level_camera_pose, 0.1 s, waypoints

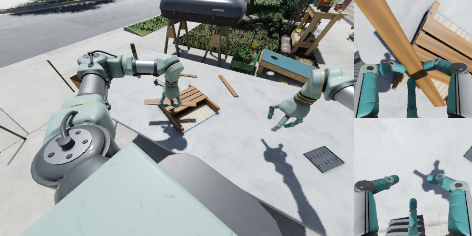R 478 459 337, 0 100 0, 26 0 -96, 66, tips 0 -41 143, 36 21 143, -35 21 143. L -39 477 492, -8 99 11, -1 -11 99, 35, tips 0 29 133, 19 -14 131, -19 -15 131. Base. Head 39 50. Camera 1349, 0 77 63, 100 0 0
R620615334500600500526500404066t500500500i500500500m500500500 L490619373492599511499489599035t500500500i500500500m500500500 B500500500 E500500

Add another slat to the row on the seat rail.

R620615334500600500527500404066t500500499i500499499 L503621368491599513455484588021t500493497i498505498m502506498 E502500
